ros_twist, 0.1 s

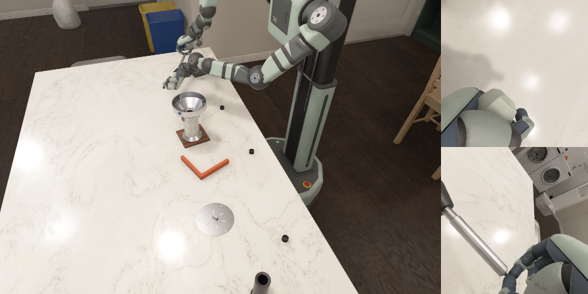R 460 -281 909, -6 -15 -99, 86 -50 3, 0, tips 16 34 90, 16 46 91, 6 38 53, -8 36 47. L 606 -153 858, 92 -39 -11, 14 5 99, 0, tips 30 -49 89, 17 -30 66, 5 -28 63, -7 -24 59. Base. Camera 732 1052 1613, -23 -68 -70, -95 32 -1

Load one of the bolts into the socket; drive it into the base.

right_twist: {linear: {x: 0.000, y: 0.000, z: 0.000}, angular: {x: 0.00, y: 0.00, z: 0.00}}
right_gripper: {position: 0.000}
right_thumb: {thumb_x: 0.002, thumb_y: -0.014, thumb_z: 0.002}
right_index: {index_x: -0.001, index_y: 0.013, index_z: 0.003}
right_middle: {middle_x: 0.000, middle_y: 0.000, middle_z: 0.000}
right_ring: {ring_x: 0.000, ring_y: 0.000, ring_z: 0.000}
left_twist: {linear: {x: 0.000, y: 0.000, z: 0.000}, angular: {x: 0.00, y: 0.00, z: 0.00}}
left_gripper: {position: 0.000}
left_thumb: {thumb_x: 0.000, thumb_y: 0.000, thumb_z: 0.000}
left_index: {index_x: 0.000, index_y: 0.000, index_z: 0.000}
left_middle: {middle_x: 0.000, middle_y: 0.000, middle_z: 0.000}
left_ring: {ring_x: 0.000, ring_y: 0.000, ring_z: 0.000}
cmd_vel: {linear: {x: 0.000, y: 0.000}, angular: {z: 0.00}}
